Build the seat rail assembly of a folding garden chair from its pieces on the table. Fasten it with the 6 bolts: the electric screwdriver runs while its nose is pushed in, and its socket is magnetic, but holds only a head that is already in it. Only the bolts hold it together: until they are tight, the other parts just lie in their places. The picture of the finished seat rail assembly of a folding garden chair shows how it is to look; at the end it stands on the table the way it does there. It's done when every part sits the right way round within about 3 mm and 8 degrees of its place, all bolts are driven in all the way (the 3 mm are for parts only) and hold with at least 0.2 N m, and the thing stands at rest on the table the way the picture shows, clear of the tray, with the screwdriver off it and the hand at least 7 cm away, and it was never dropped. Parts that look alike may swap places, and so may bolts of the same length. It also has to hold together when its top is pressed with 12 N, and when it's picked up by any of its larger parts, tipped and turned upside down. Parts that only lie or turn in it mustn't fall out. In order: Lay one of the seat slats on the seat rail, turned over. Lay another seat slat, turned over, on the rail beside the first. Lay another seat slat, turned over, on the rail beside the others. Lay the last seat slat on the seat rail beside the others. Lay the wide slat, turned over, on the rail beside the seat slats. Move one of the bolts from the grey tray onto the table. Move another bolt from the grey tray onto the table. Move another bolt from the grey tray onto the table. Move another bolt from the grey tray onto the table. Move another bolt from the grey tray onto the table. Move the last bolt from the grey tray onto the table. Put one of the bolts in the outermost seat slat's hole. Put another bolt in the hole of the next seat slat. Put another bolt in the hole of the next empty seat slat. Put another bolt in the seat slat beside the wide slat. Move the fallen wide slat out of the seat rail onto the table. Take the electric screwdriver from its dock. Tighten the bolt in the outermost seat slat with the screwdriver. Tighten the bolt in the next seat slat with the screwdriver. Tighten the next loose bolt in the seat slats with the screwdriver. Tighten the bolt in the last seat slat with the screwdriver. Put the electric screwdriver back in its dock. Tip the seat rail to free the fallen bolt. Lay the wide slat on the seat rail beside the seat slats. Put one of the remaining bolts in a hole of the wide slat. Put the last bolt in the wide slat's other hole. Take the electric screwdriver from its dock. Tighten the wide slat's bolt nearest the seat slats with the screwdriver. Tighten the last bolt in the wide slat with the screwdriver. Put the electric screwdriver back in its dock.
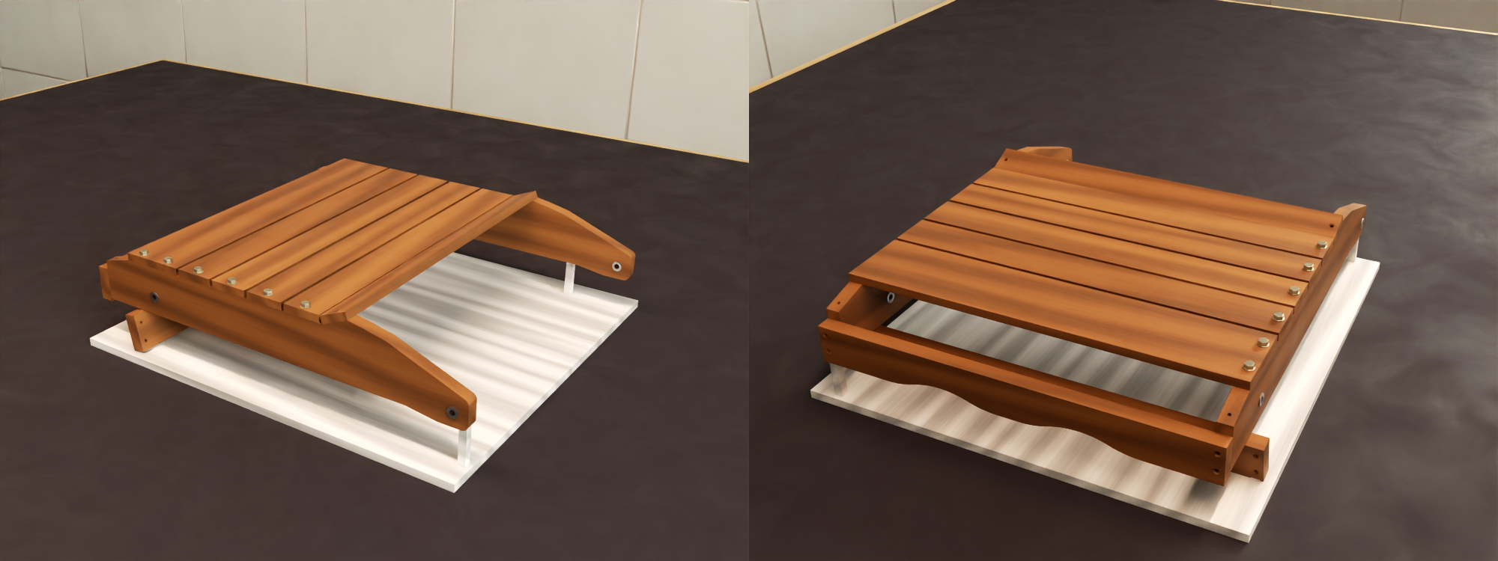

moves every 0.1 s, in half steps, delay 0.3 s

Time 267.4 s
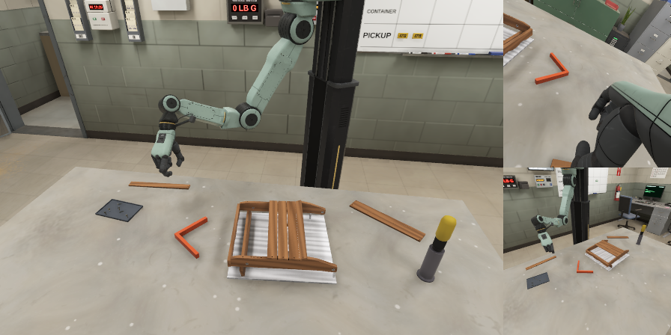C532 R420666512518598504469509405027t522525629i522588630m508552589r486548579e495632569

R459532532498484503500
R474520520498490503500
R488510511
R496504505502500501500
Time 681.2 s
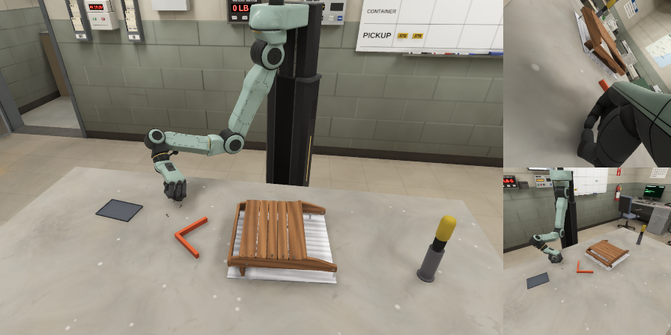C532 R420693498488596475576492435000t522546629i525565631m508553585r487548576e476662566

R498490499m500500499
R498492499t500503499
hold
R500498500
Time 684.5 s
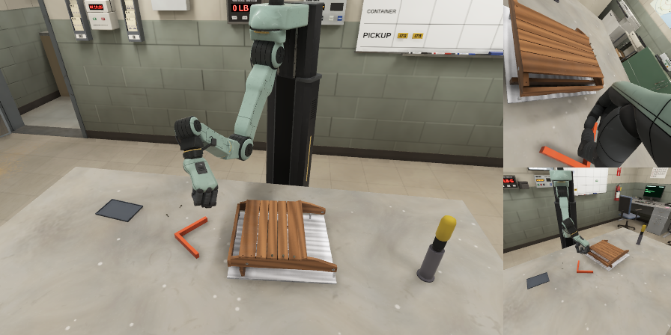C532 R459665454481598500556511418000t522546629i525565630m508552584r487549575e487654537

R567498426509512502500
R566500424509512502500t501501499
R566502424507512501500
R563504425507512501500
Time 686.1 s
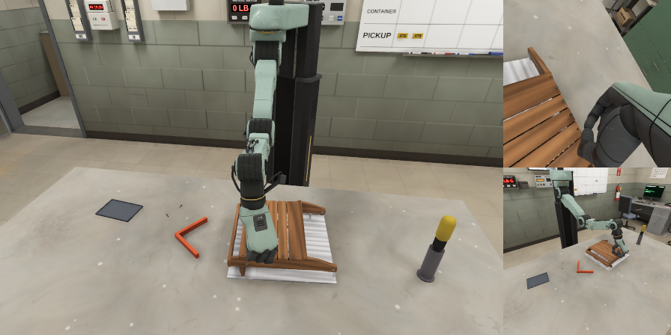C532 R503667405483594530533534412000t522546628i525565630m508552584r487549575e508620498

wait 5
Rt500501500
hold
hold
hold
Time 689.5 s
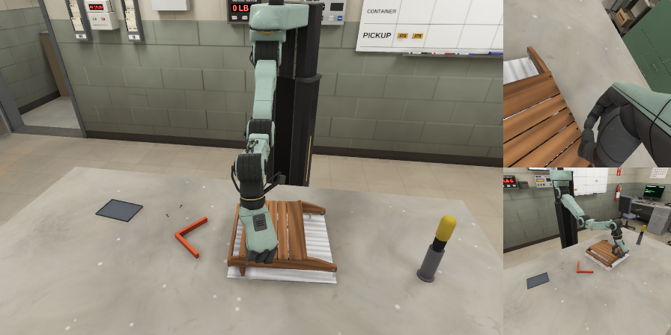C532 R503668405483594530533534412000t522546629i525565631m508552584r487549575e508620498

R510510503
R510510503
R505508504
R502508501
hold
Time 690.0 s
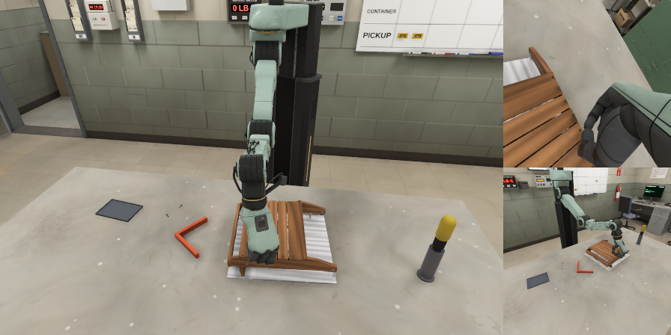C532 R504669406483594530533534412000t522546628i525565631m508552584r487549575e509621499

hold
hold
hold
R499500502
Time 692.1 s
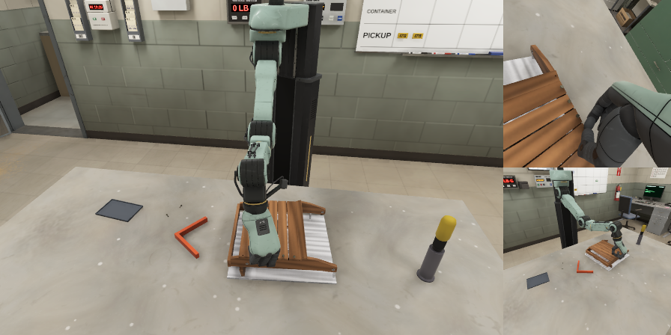C532 R505672406484594530533534412000t522546628i525563630m508552584r487549575e509622499

Ri500502500
Rt500498500i500503500
Rt500496500i499505500m500500502r500500502
Rt500494500i499507500m500500503r500499503
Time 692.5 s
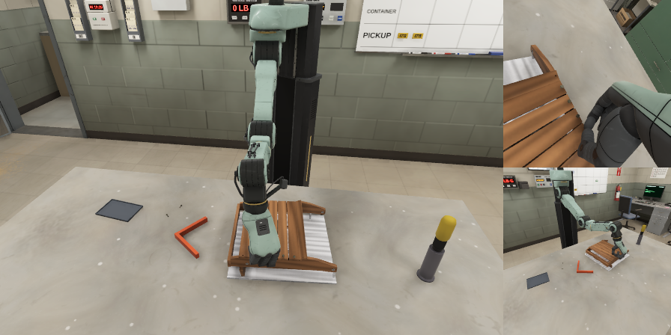C532 R505672406484594530533534412000t522546628i525564630m508552584r487549575e509622499

Rt500496500m500500504r500499503
Rr500499502
hold
Rm500500501r500500501
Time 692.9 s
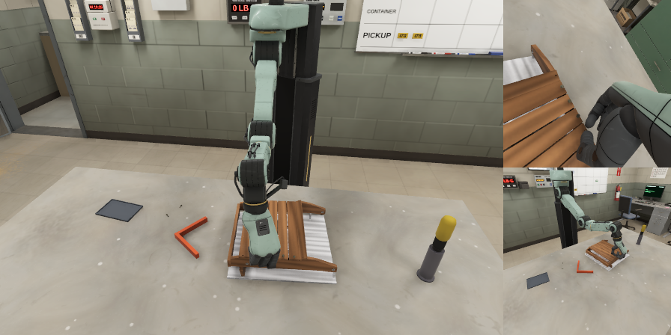C532 R505672406484594530533534412002t522541628i524570630m508552587r487549578e509622499

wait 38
R499488502
R495474506
R481468521497498500500
R463474540493496499500
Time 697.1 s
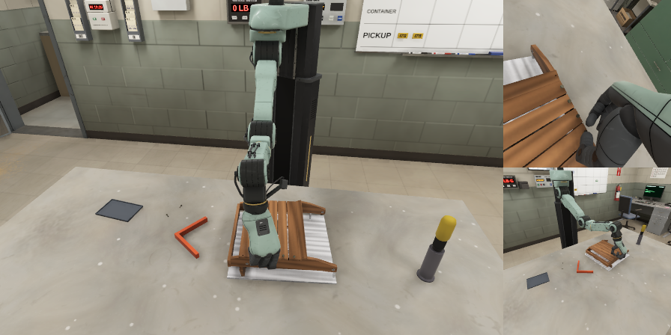C532 R505672406484594530533534412003t522540628i524572630m508552589r487548580e509622499

R449480551492494501500
R439482564492492501500
R431486570491492498500
R428494573491492498500
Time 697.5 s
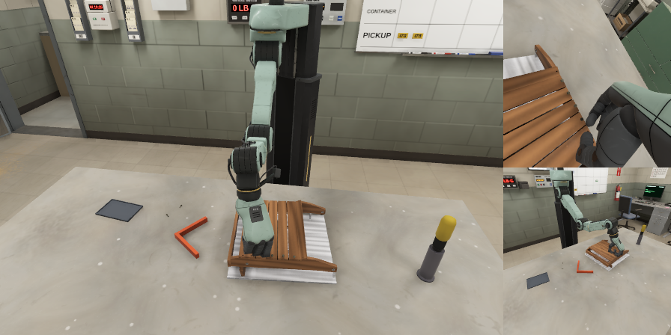C532 R499666412483595525535530411003t522540628i524572630m508552589r487548580e507628503

R427498575490492500500
R426500574490492500500
R426502574492490501500
R426502574492490501500
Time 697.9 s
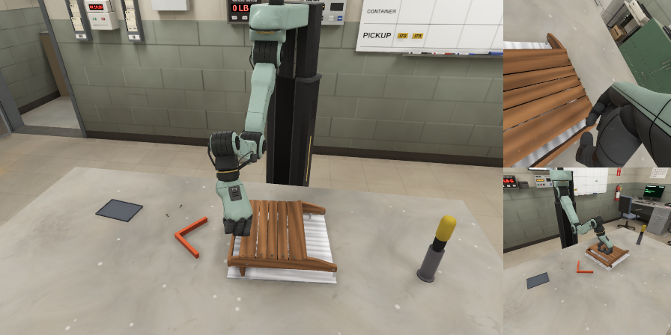C532 R486663425482597517540523411003t522540628i524572630m508552589r487548580e499641515

R427502575490492500500
R427502575490492500500
R427502575490492500500
R427502575490490500500
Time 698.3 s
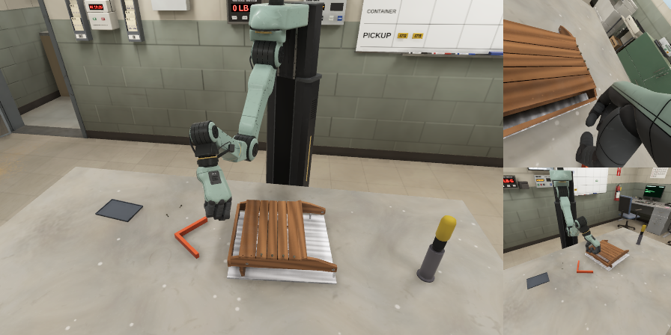C532 R470663441481598507546515413003t522540628i524572630m508552589r487548580e492650528

R427502575490490500500
R428510573490492500500
R428520573490492500500
R432534569491492498500
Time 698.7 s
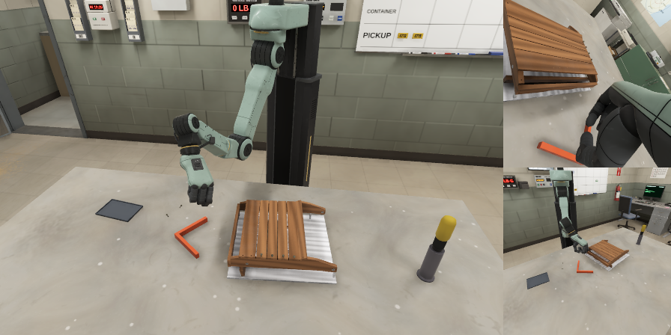C532 R452663459481598495553505415003t522540628i524572630m508552589r487548580e485656541

R437548562493494499500
R445560556492494501500
R453570549494494501500
R460568540494496501500
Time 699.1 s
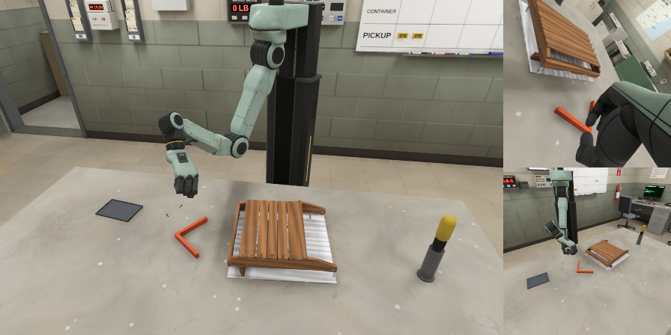C532 R437669474483597485558498419003t522540628i524572630m508552589r487548580e480659552

R469560532496496502500
R480542522497498500500
R489524514
R495510506
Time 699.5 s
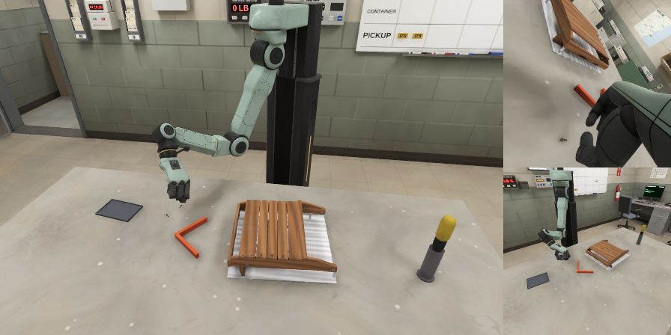C532 R427684484484596479562493422003t522540628i524572630m508552589r487548580e481662562

hold
hold
hold
hold
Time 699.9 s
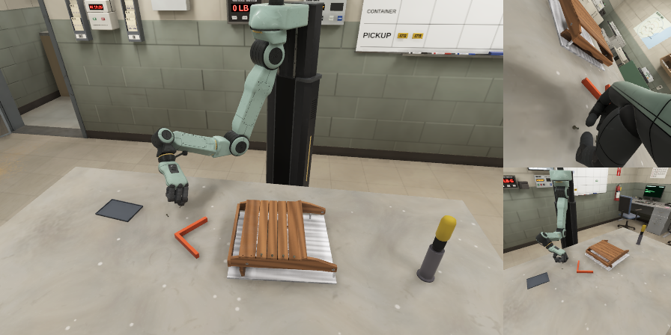C532 R425688487484596478562492422003t522540628i524572630m508552589r487548580e481663564

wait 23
R502500501500498500500
R507506503500496500500
R511512506500494500500
R512518507499492502500
R511520509499494502500
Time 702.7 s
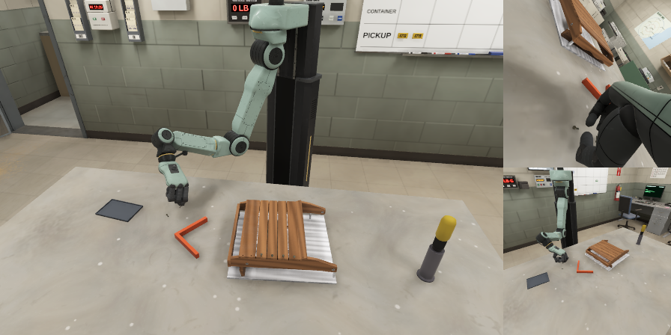C532 R425688487484596478563493422003t522540628i524572630m508552589r487548580e481663564

R506518505500496500500
R502512501
R501506498
hold
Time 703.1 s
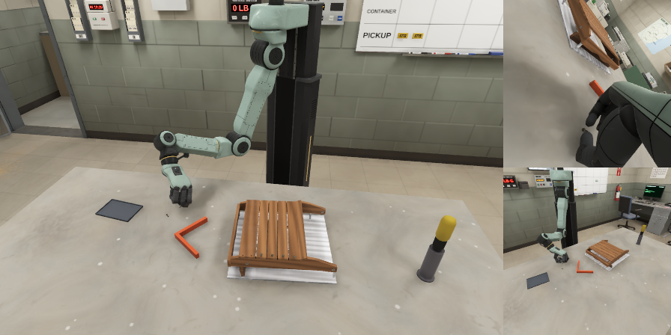C532 R427692488484596477566493425003t522540628i524572630m508552589r487548580e483664566

hold
Rt501500501
hold
Rt501504501i500497501
Rt500505500i500496500
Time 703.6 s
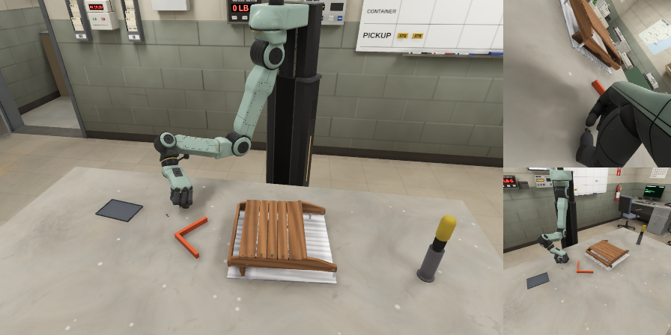C532 R428693488485596477567493426003t522540628i524572630m508552589r487548580e483664566

R500502500i500495500
Rt500504500i500495500
Ri500495500
Rt500503500i500495500
Rt500504500
Rt500501499i500499499
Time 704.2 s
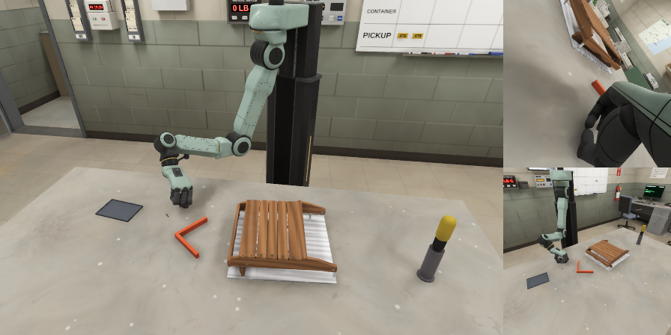C532 R428693488485596477567493426000t522545629i525568630m508552589r487548580e483664566

Rt501502498i501498498m500500497r500500497
Rm500499496r500500496
R499498502
R499496502m500500496r500500497
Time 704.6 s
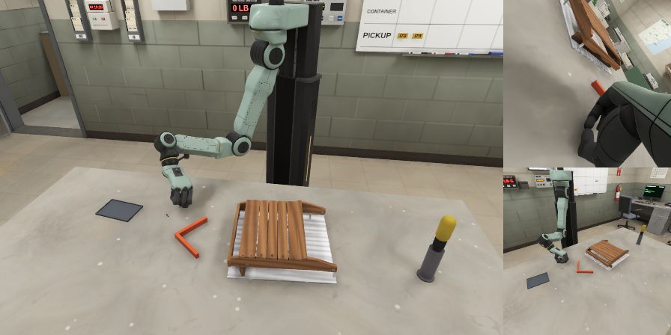C532 R428693488485596477567493426000t522546629i525566631m508552589r487548580e483664566

R498492499r500501497
R500490500m500501497
R500490500m500501498r500501498
R500490500i500498500
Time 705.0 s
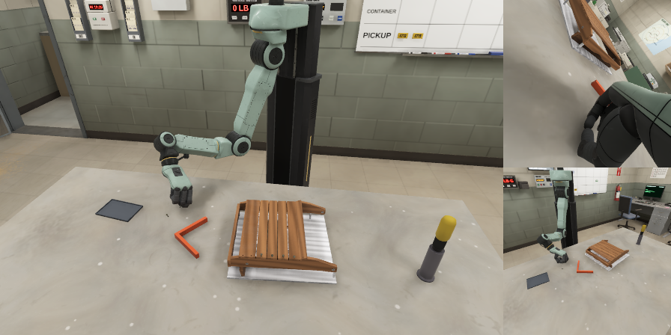C532 R427693488485596477567493426000t522546628i525566630m508552584r487548575e483664566

R500492500
R500494500
hold
hold
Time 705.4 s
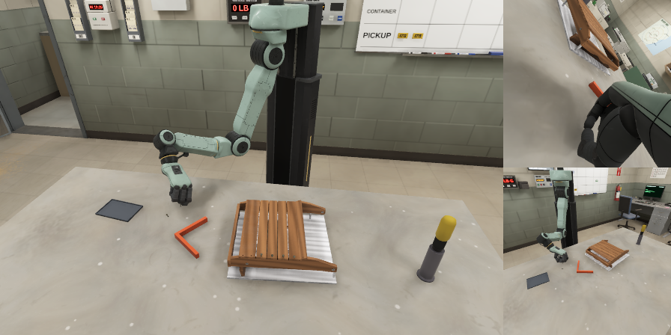C532 R427691488485596477567493426000t522546628i525565630m508553582r487550572e483664565

hold
Ri500498499
hold
hold
hold
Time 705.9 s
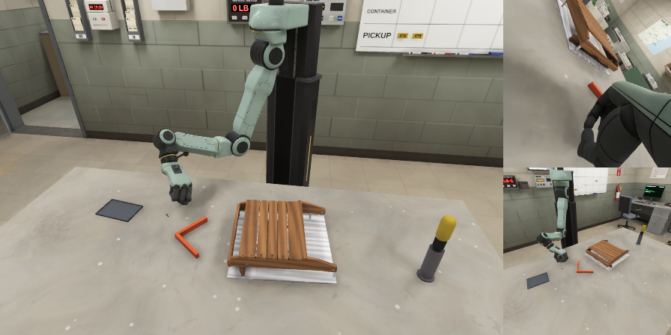C532 R427690488485596477567493426000t522546628i525565631m508553582r487550572e482664565

hold
hold
R502492497
R509480489503502500500i500499499
R517458478503504500500m500500501r500500501
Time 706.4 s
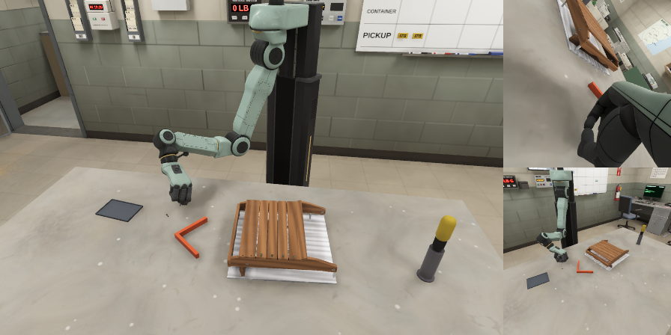C532 R427690488485596477567493426000t522546628i525565631m508553581r487550572e482664565

R527434466504506501500t500501500
R536424455504506501500m500500502r500500502
R544428445507508501500
R550438438510510500500
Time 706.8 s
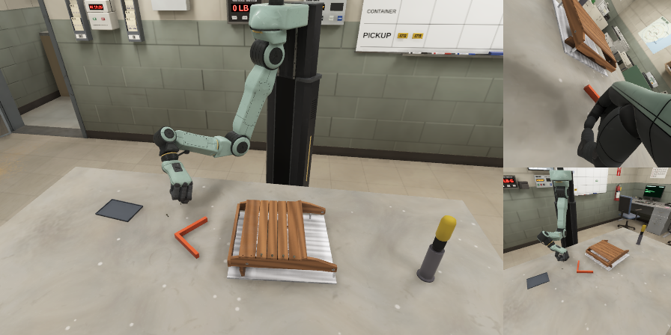C532 R429685486484596478565493425000t522547628i525565630m508553582r487550572e482663564

R557450428510510500500i500499500
R561468423511508499500
R564484420511508499500m500500501
R565496419513510500500r500499501
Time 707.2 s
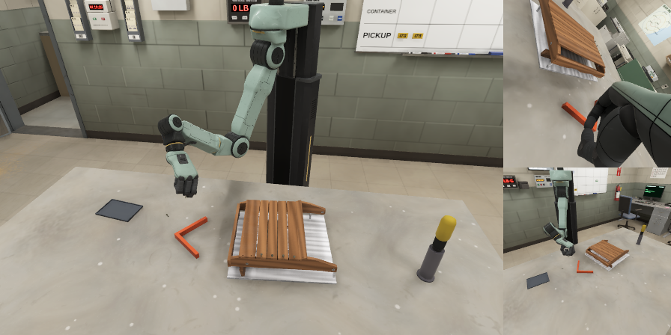C532 R439670474482597485560499420000t522546629i525565630m508553583r486550574e481660554

R567500420513510500500
R567500420513510500500
R565498419513510500500
R564498420510510500500
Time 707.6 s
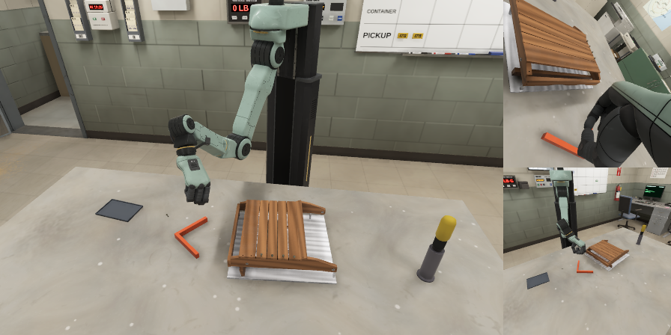C532 R451665459482598495555506417000t522547629i525565631m508553584r486550574e485656541

R564500420510510500500
R564500420512510502500
R564500420512510502500
R564502423510510500500
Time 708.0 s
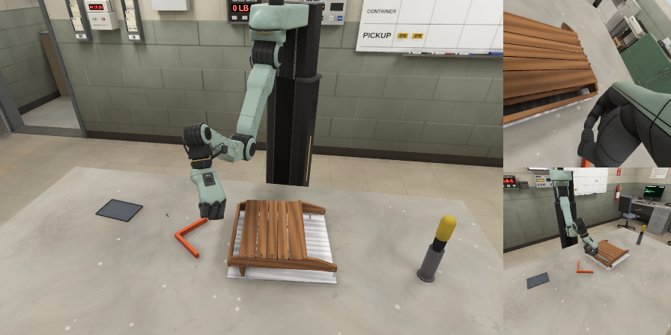C532 R467665440482598509548517414000t522547629i525565631m508553584r487549575e490649527

R561506423508510499500
R556508427508510499500
R550508435507510501500
R541508446506508502500
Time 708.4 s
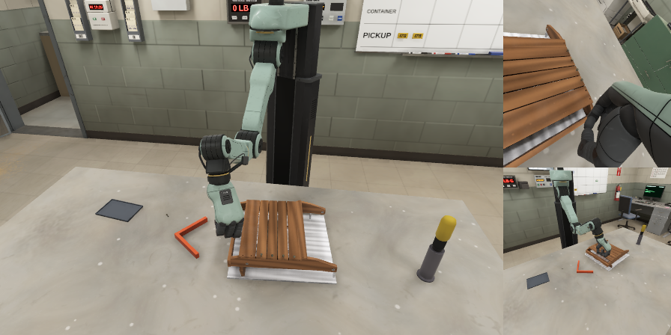C532 R482665423482596521540526412000t522547629i525565631m508553584r487549575e497637512

R527508463
R515504478500502500500
R505502491
hold
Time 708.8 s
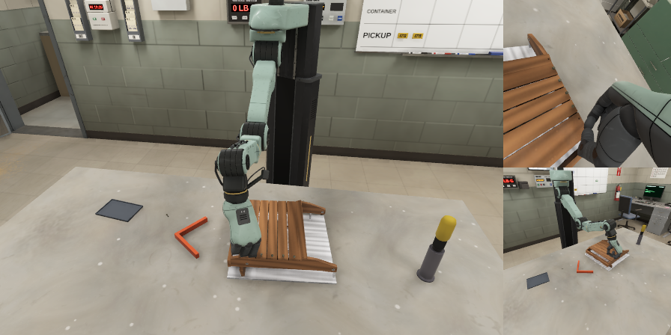C532 R493667408484594530533534412000t522547629i525565631m508553584r487549575e503623500

hold
hold
hold
hold
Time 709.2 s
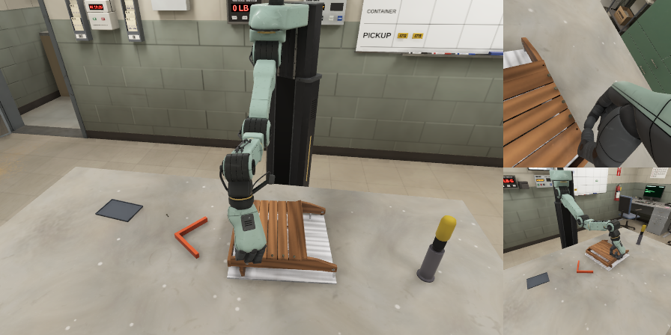C532 R495667406484594530532534412000t522547629i525565631m508553584r487549575e504619498

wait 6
Ri500498499
hold
hold
hold
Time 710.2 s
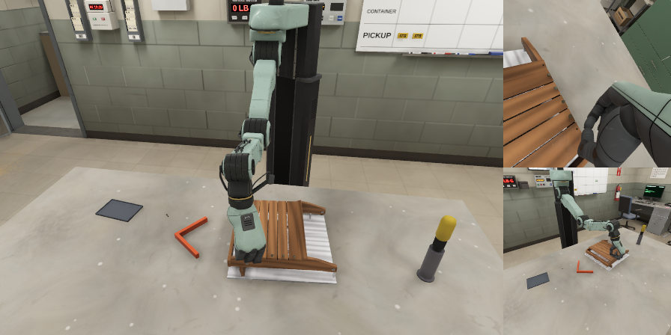C532 R495668406484594530533534412000t522547629i525565631m508553584r487549575e504619498

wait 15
R502502501
R506504502
R509508505
R511510506
R507508503
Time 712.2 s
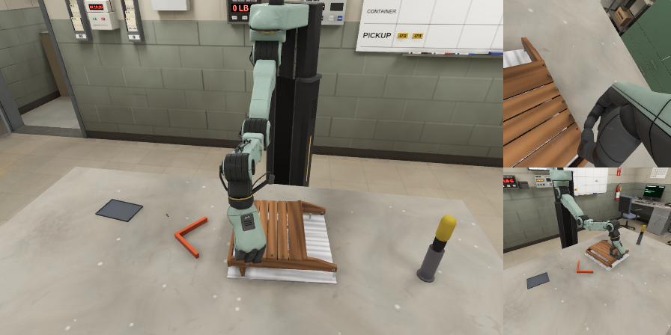C532 R495668406484594530533534412000t522547629i525564631m508553584r487549575e504620498

R504506501
R502506501
R499504502
hold
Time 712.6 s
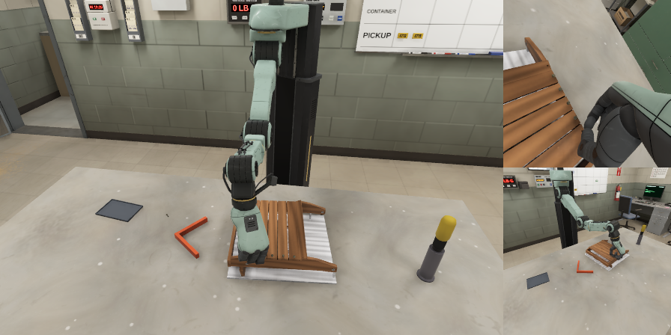C532 R497669407484594530533534412000t522547629i525564631m508553584r487549575e505622499

hold
hold
hold
R500504500
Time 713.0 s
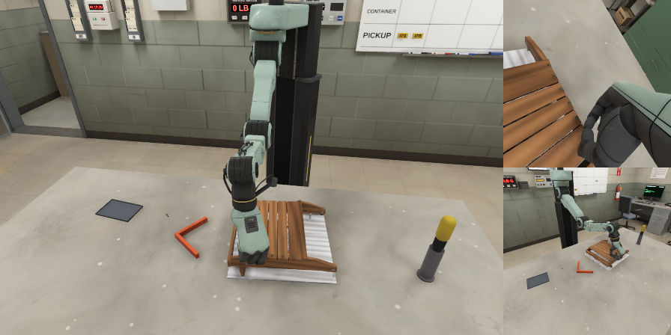C532 R497670407484594530533534412000t522547629i525564631m508553584r487549575e505622499

R502508501
hold
hold
Rt500502499
hold
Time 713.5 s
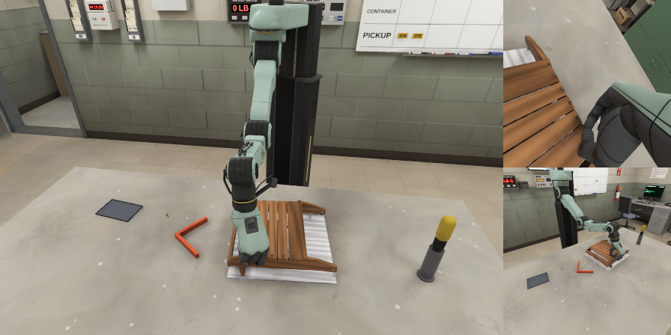C532 R498671407484594530533534412000t522546629i525564630m508553584r487549575e505622499

R500500500
R500502500
hold
R500502500
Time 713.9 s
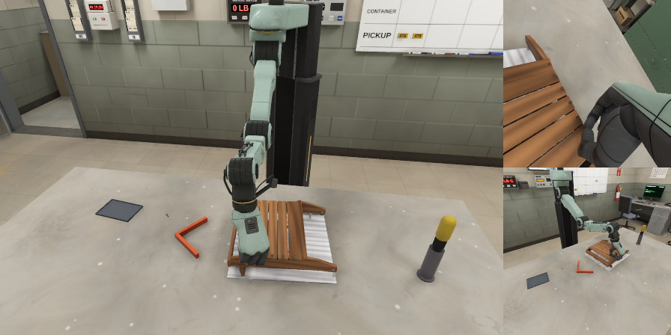C532 R498671407484594530533534412000t522547629i525564630m508553584r487549575e505622500

hold
R500502500
hold
hold
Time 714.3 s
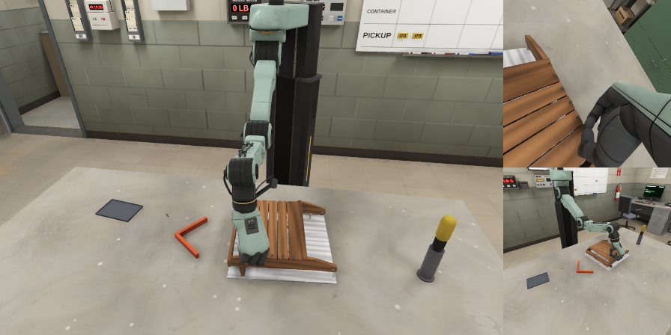C532 R498672407484594530533534412000t522546629i525564630m508553584r487549575e505622500

R500502500
hold
hold
hold
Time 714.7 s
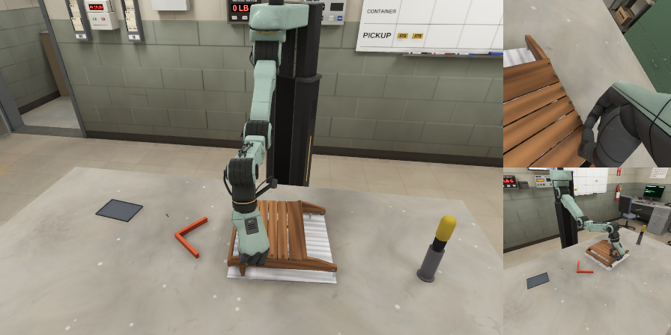C532 R498672407484594530533534412000t522546628i525564630m508553584r487549575e505622500

hold
hold
hold
hold
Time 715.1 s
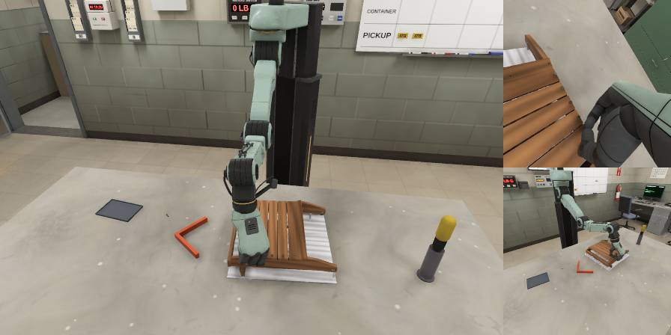C532 R498672407484594530533534412000t522547628i525564630m508553584r487549575e505622500

hold
hold
hold
hold
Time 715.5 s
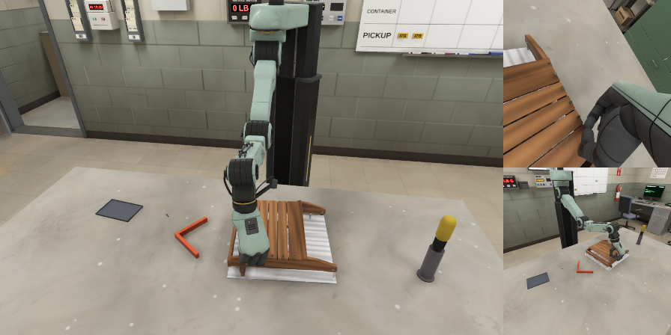C532 R498672407484594530533534412000t522547628i525564630m508553584r487549575e505622500

hold
hold
hold
hold
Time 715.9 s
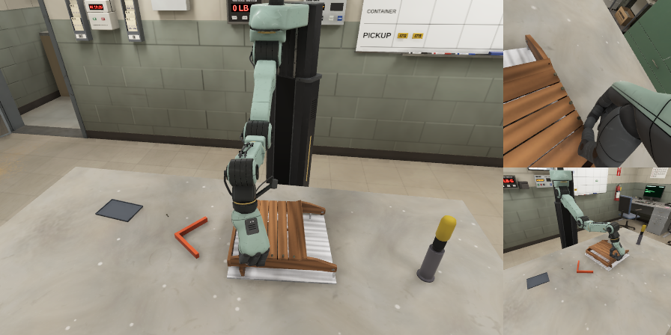C532 R498672407484594530533534412000t522547628i525563630m508553584r487549575e506622500

hold
hold
hold
hold
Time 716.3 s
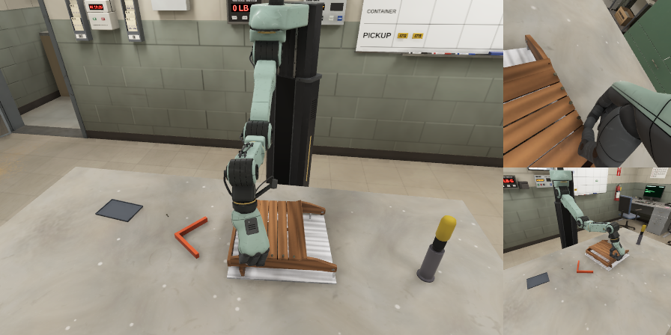C532 R498672407484594530533533412000t522548628i525563630m508553584r487549575e505623500

hold
hold
R500504497500500500500
R501492496
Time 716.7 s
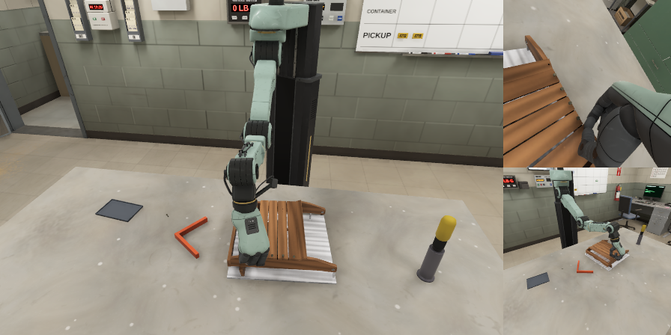C532 R498670406484594529533533411000t522547628i525563629m509553584r487549575e505622499

hold
hold
hold
hold
